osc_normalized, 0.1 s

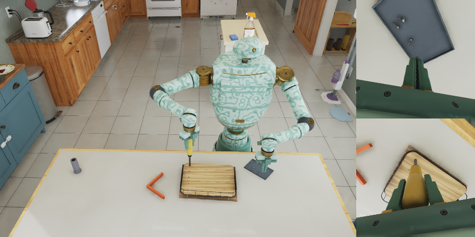R 443 -313 200, 1 0 -100, -71 70 -1, 34. L 473 113 52, 8 -2 -100, -9 100 -3, 2. Base. Camera 1642 -248 1305, -79 -8 -60, -7 100 -4

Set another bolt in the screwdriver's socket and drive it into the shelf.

[0.000, 0.000, 0.000, 0.000, 0.000, 0.000, 1.00, 0.017, -0.025, 0.013, 0.019, -0.113, -0.237, 0.95, 0.000, 0.000, 0.000]
